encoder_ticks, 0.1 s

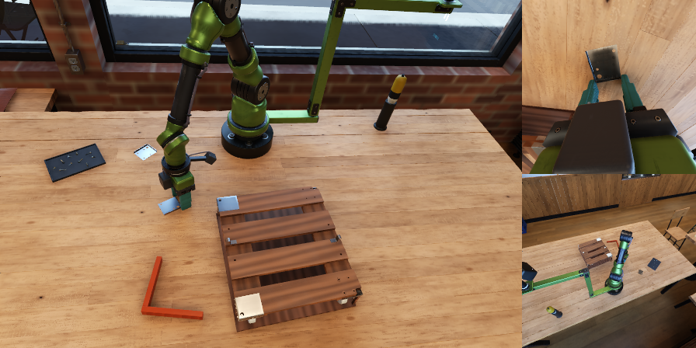R joints 41 23 0 129 -8 32 14, 240 -205 12, 0 0 -100, -89 -46 0, 44. Camera 837 -120 778, -66 14 -74, 12 99 8
2515,2307,2053,3521,1952,2412,2209,44

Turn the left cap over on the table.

2513,2294,2052,3522,1949,2426,2206,42
